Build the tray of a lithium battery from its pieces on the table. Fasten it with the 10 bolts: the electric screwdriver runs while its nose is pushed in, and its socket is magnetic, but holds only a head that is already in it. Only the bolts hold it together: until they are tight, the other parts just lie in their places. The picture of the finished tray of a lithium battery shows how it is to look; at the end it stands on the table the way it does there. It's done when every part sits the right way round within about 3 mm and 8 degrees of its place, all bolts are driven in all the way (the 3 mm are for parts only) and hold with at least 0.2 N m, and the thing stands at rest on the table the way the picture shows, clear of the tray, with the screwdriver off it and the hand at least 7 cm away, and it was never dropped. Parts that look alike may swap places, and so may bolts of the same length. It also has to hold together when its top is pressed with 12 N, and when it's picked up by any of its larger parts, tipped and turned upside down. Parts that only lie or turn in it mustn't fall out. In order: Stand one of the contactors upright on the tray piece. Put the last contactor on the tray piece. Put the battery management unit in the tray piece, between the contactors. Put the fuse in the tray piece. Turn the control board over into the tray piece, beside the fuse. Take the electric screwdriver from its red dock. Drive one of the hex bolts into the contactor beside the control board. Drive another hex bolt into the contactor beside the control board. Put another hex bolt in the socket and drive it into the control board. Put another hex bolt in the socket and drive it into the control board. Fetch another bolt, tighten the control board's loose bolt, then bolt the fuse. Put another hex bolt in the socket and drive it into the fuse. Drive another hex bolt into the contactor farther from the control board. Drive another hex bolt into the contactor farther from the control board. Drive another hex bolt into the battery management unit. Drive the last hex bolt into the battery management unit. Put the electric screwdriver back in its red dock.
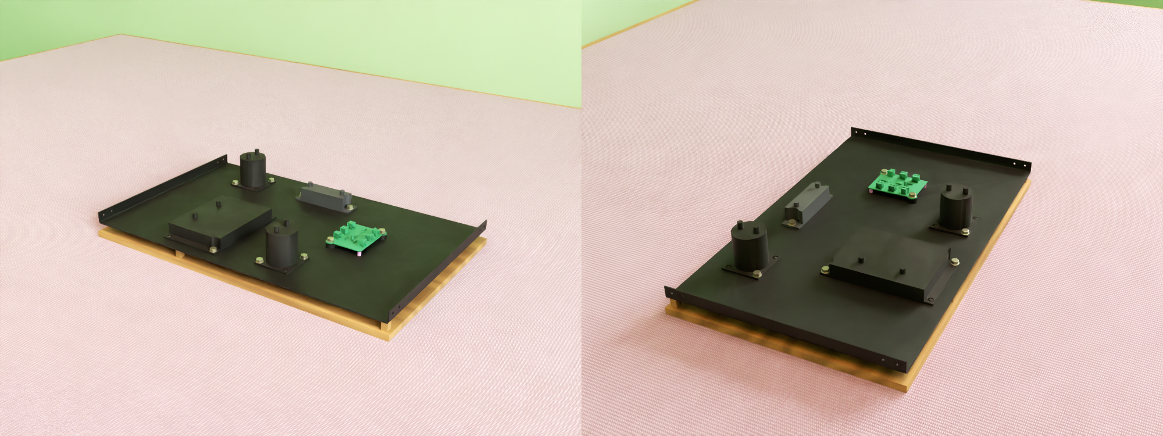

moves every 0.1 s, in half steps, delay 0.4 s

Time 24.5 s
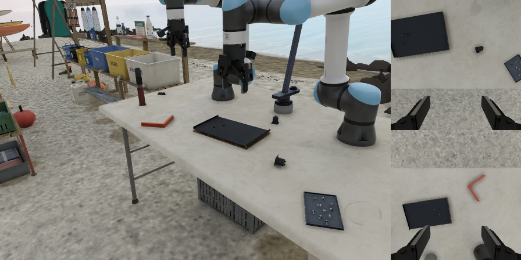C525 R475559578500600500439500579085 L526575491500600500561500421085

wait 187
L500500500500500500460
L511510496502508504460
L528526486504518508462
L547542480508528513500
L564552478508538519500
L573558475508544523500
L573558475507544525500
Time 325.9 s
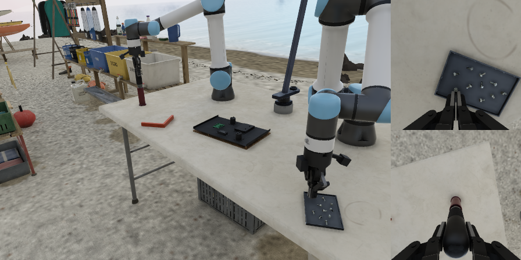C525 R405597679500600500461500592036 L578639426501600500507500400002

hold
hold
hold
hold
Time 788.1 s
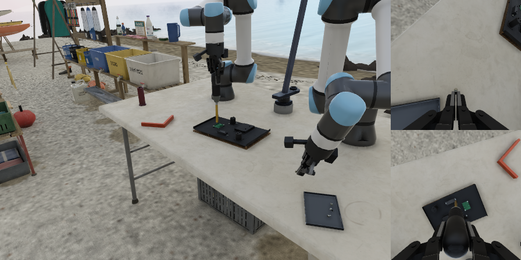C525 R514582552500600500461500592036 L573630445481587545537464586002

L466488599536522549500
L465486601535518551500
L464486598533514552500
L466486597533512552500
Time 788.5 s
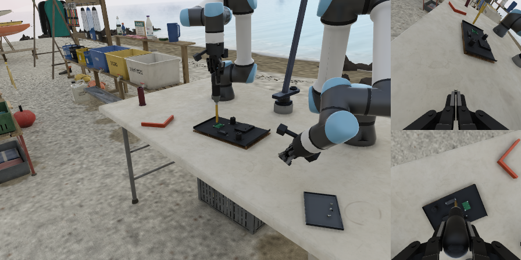C525 R514582552500600500461500592036 L564628470469560574570462560002

L470490597532510551500
L474496588529506549500
L481498566521502538500
L487498540515500524507
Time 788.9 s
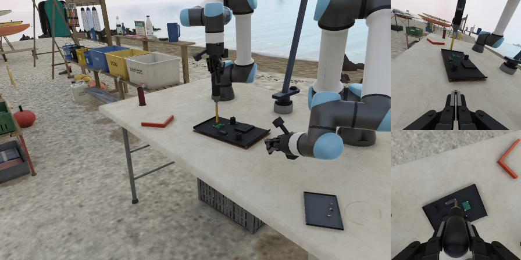C525 R514582552500600500461500592036 L557626489463531587586477545002

L494500518509500512500
L500500507
hold
L500500500
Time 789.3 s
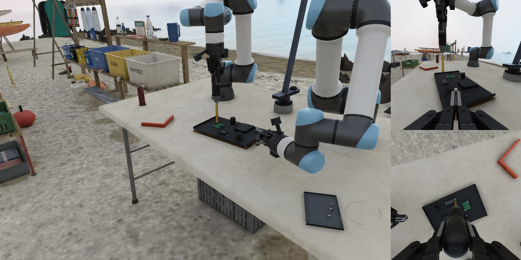C525 R514582552500600500461500592036 L552624506461503592592498539002

hold
hold
hold
hold
hold
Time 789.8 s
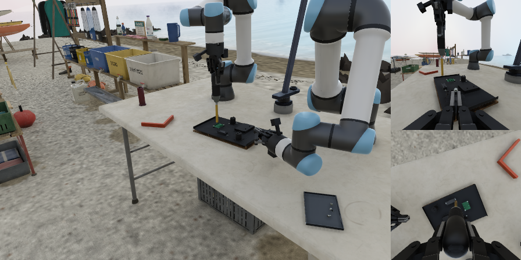C525 R514582552500600500461500592036 L551624507461499592592500539002

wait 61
R501496498
R514492485
R531484465
R547476447
R559468434
R564466428
R562468427
R561470428
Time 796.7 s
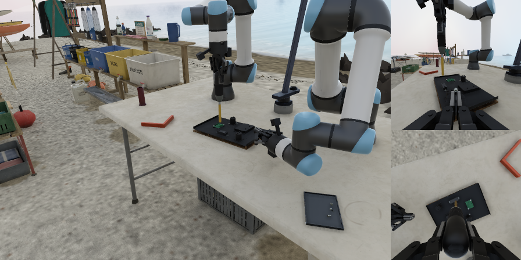C525 R519579547500600500461500592036 L552624508461499592592500539002

R562468429
R562466429
R561468428
R552480437
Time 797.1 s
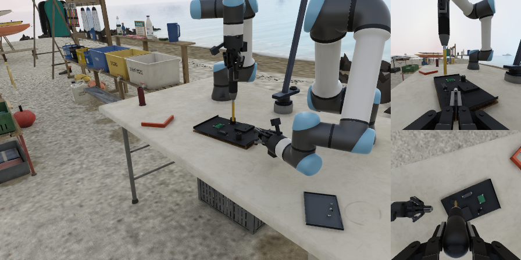C525 R532573531500600501461499592036 L551624508461499592592500539002

R544490448
R525504466
R511514486
R502516497
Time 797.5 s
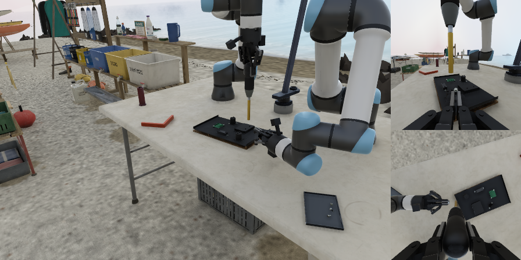C525 R547566514500600500461500592036 L551624508461499592592500539002

R500510500
hold
R500500500
hold
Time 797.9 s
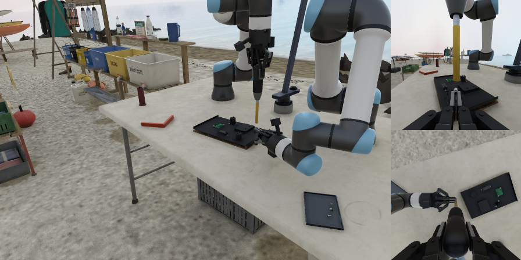C525 R551568509500600500461500592036 L552624507461499592592500539002

hold
hold
hold
hold
hold
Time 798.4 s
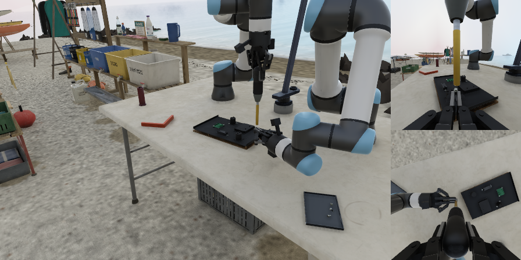C525 R551569509500600500461500592036 L551624508461499592592500539002

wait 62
R499500502
R499502502
R500504500
R498506499
R498508499
R500508500
R500506500
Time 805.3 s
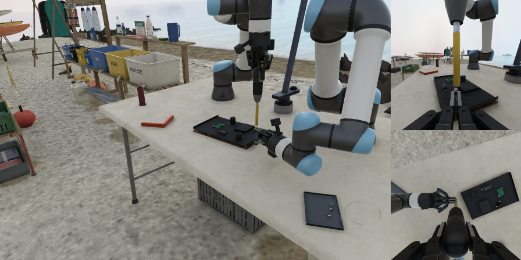C525 R551570509500600500461500592036 L552624507461499592592500539002

R499504502 L500498500
R499506502
R500504500
hold
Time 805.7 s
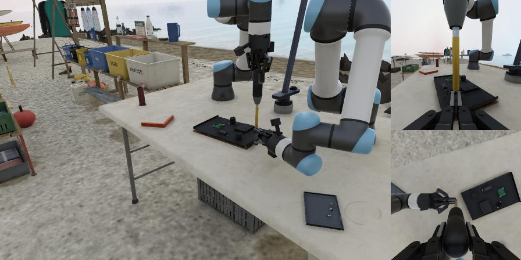C525 R551571509500600500461500592036 L551625507461499592592500539002

hold
hold
hold
hold
hold
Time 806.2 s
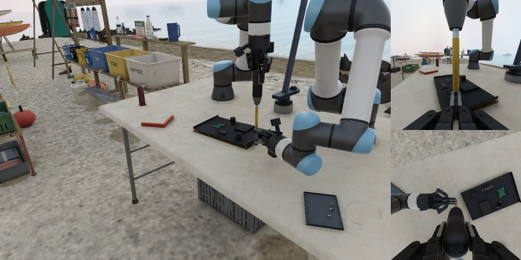C525 R551572509500600500461500592036 L551625507461500592592500539002

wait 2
R500502500
R500498503
R499496504
hold
R500500500
R500504500
R500508500
R500508500
R500508500
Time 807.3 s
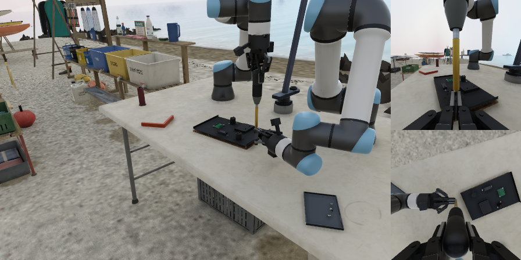C525 R551571510500600500461500592036 L551624508461499592592500539002

R500508500
R500508500
hold
hold
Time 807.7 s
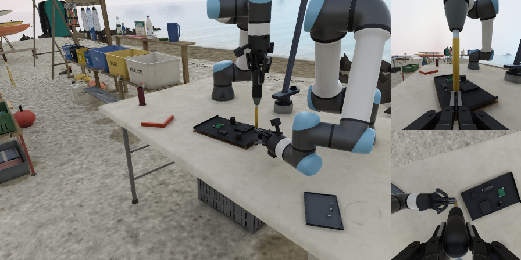C525 R551572510500600500461500592036 L551625507461500592592500539002

hold
R500504500
R502498501
R500496500
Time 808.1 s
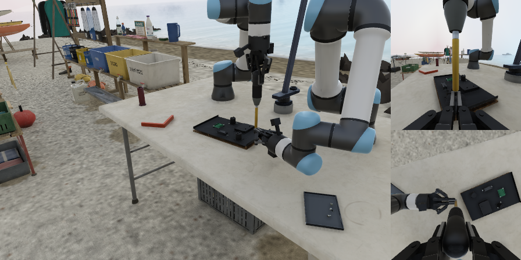C525 R550572510500600500461500592036 L552625507461500592592500539002

R501496498
R501494498
hold
hold
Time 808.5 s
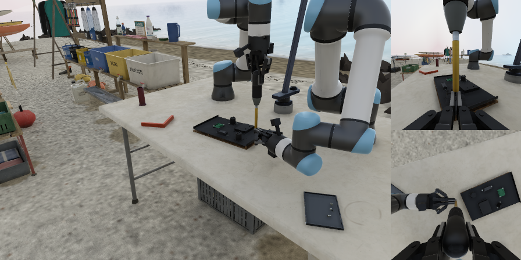C525 R550572510500600500461500592036 L552625507461500592592500539003

R500496500
hold
hold
hold
hold
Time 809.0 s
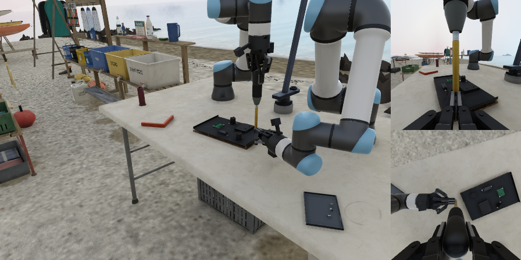C525 R551572510500600500461500592036 L552624507461499592592500539002

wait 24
R500498500 L500502500500500500514
R502498501 L500502500500500500505
hold
hold
hold
hold
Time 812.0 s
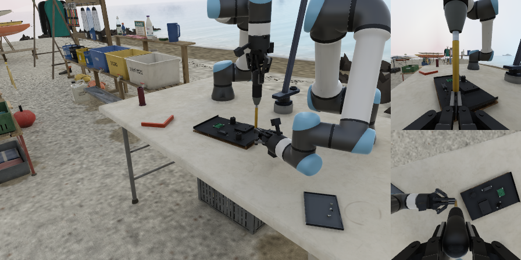C525 R551572510500600500461500592036 L552624507461499592592500539007

hold
L501500498
R497498500 L502500494
R497494500 L506500485497500500500
R499490502 L511500471496500502503
R496486505 L516502452484500505503
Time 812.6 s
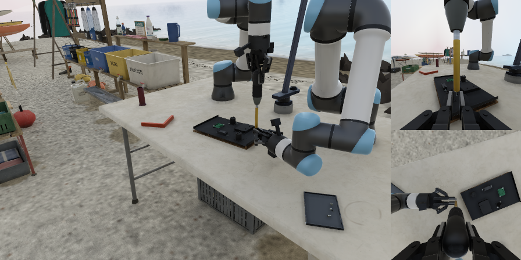C525 R551572510500600500461500592036 L552624507461499592592500539011

R491484508 L520504433470502510497
R475494524 L522504414456506512500
R458512543 L522506399446508515500
R445526557 L526508395440512517500
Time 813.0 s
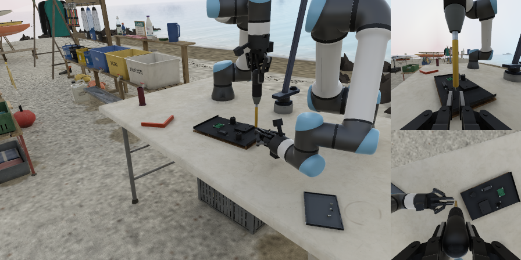C525 R550571510500600500461500592036 L553624504461500592592501539012

R442532564 L530508395438514516500
R445536561 L532510397439518515500
R451536553 L529510397440522513500
R465542537 L529510397440526510500
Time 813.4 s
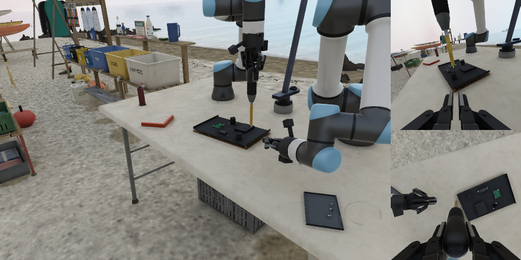C525 R545571515500600500461500592036 L558625486463524590592521533008

R482544521 L529508397441528509500
R491540508 L532506397444530505500
R496530502 L532504397443532503500
R500518497 L528504399444534501500
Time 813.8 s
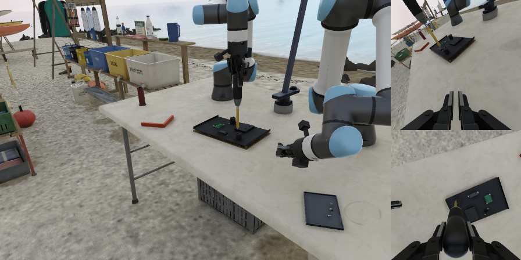C525 R532581529501600500461501592036 L565628460470561573590543502008

R501508498 L525504399447536498500
R503502500 L525506399448538493500
L526508402449540492500
L524512408453538490500
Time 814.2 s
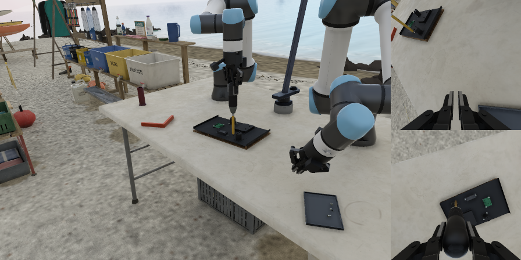C525 R530589531500600500461500592036 L572629440479583552586541469008

L518518419461530489500
L513524442472522491500
L508526469485512494500
L502516487492504497500
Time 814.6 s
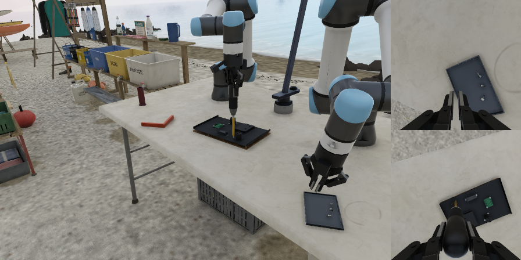C525 R530590531500600500461500592036 L577630418492597521572520434008

hold
R500498500
hold
hold
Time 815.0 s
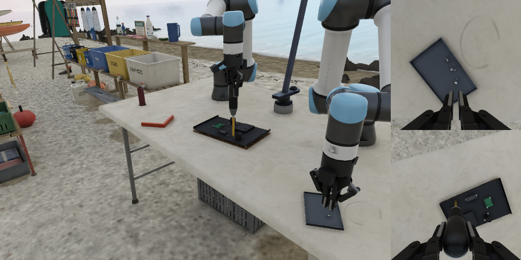C525 R530590531500600500461500592036 L581634405500600502561502421008

hold
hold
hold
hold
hold
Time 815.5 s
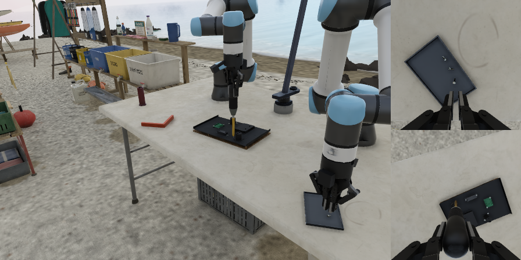C525 R530590531500600500461500592036 L581635405500600501561501420008

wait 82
R500500500
R503502500
R503504500
R503504500
R503504500
R503502500
R501502498
R500504500
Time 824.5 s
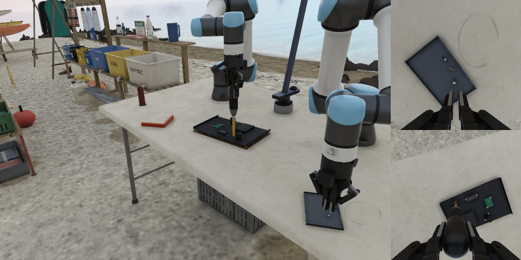C525 R531591531500600500461500592036 L581635405500600501561501420008

hold
R500500500
hold
hold
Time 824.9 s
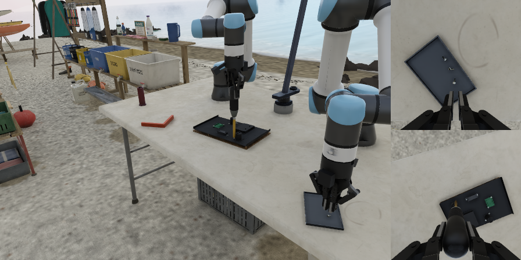C525 R531592531500600500461500592036 L581635405500600501561501420008

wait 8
R500500500 L500500500500494500500
R500502500 L500500500500480500500
R500504500 L502500501500464500500
R500506500 L505500504500450500500
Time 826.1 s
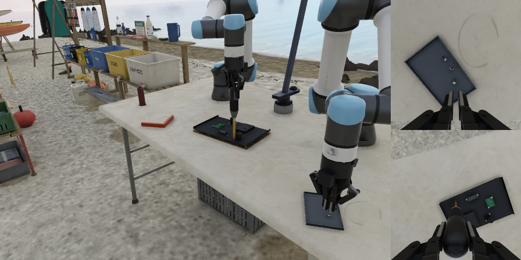C525 R531593531500600500461500592036 L581635405500600501561501420008

R500508500 L505500504500444500500
R500508500 L503500502500442500500
R500508500 L502500501500440500500
L502500501500440500500
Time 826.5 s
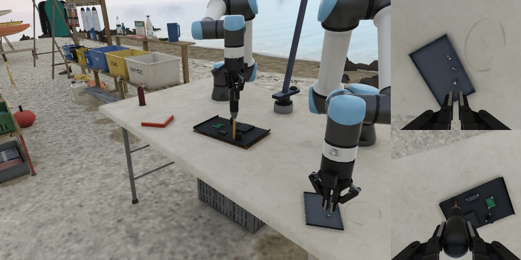C525 R531594531500600500461500592036 L581635405500600501575501434008

R500508503 L502500504500440500500
R500508503 L502500504500440500500
R500510500 L503500502500442500500
L503500502501442498500
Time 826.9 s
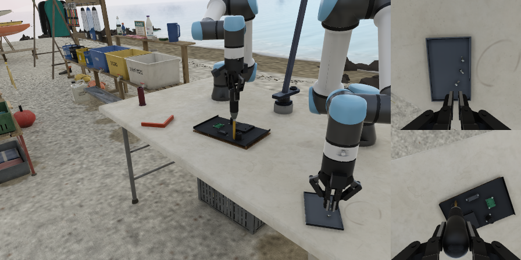C525 R531594531500600500461500592036 L582635406500600501597501474008

L503498502501440498500
R501508498 L503498502500440500500
L505498504500440500500
R502510501 L504500505500442500500
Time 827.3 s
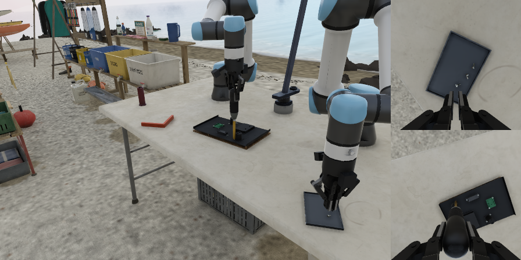C525 R531595531500600500461500592036 L582635406499600501598501519008

L502500504500442500500
L503500502500440500500
L503500502500440500500
L503502502500442500500
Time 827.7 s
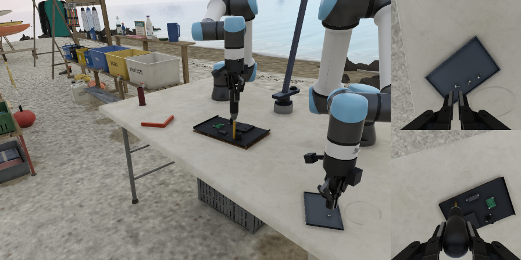C525 R531595530500600501461499592036 L583635407499600501579500561008

L502502504501442498500
L504502505501440498500
L505502504500440500500
L503502502500442500500
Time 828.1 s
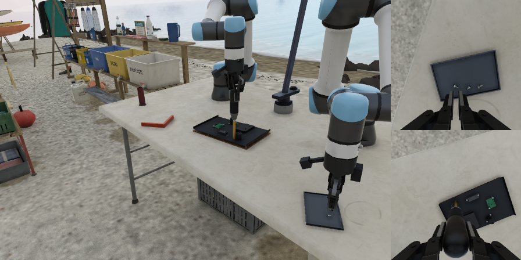C525 R531595530500600500461500592036 L584635407499600500544500590008

L503500502500440500500
L503500502500440500500
R500508503 L503500502500446500500
L503500502500456500500
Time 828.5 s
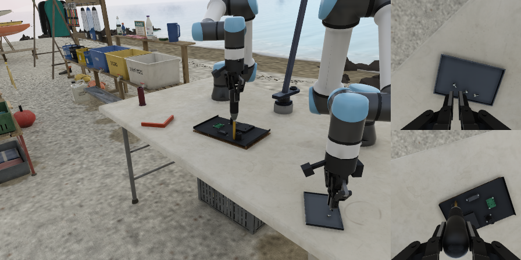C525 R531595530500600500461500592036 L585635408499600500500500600008

R500508500 L502498501498468499500
hold
L500500500500498500500
hold
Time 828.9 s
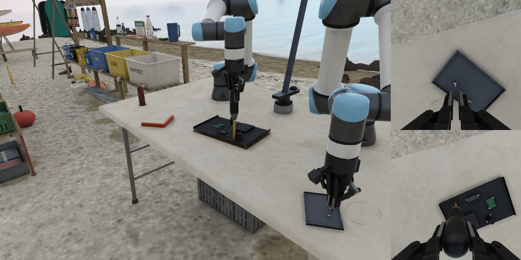C525 R531595531500600500461500592036 L586635409499600500459500591008

hold
hold
hold
hold
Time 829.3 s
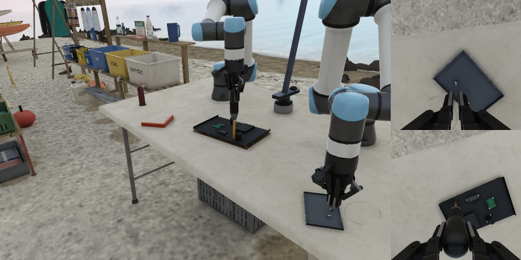C525 R531595530500600500461500592036 L586635409499600499449500586008

hold
hold
hold
hold
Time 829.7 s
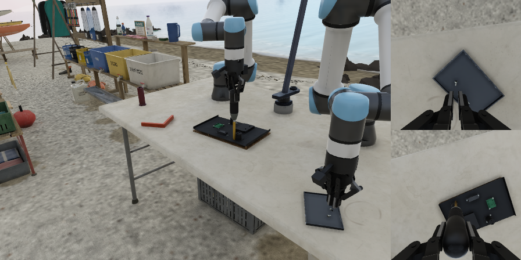C525 R531595530500600500461500592036 L586635409499600499449500586008

hold
hold
hold
hold
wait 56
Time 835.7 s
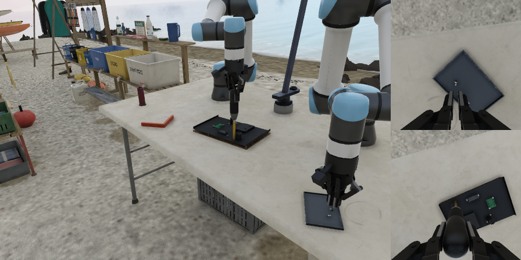C525 R531595530500600500461500592036 L586635409499600499450500586008

hold
hold
R502504501 L500504500
R502498501 L500512500
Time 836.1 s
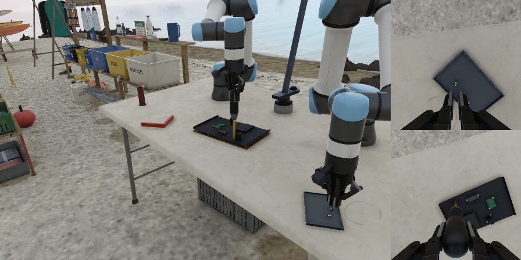C525 R531595530500600500461500592036 L586635409499600499450500586008

R499492502 L500520500
R497486500 L500526500
R497468500 L500524500
R496452499 L500520500
